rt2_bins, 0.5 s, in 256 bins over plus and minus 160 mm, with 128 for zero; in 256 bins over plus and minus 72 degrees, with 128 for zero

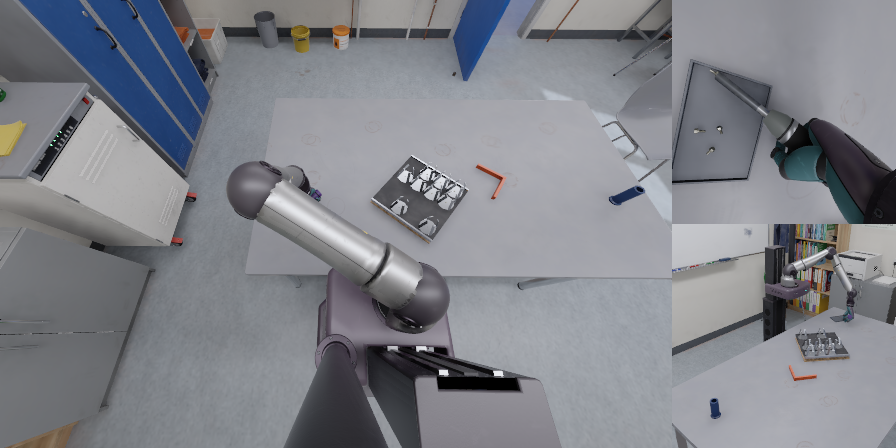R 425 240 17, -40 -55 -73, 68 37 -64, 0, tips 35 64 103, 20 37 68, 6 36 68, -9 32 63, -22 31 61. Base. Camera 2 157 844, 41 0 -91, 1 -100 0

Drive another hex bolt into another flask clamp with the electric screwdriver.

0 119 132 130 126 129 127 255 128 128 128 128 128 128 127 128 127 128 128 128 128 127 127 128 128 128
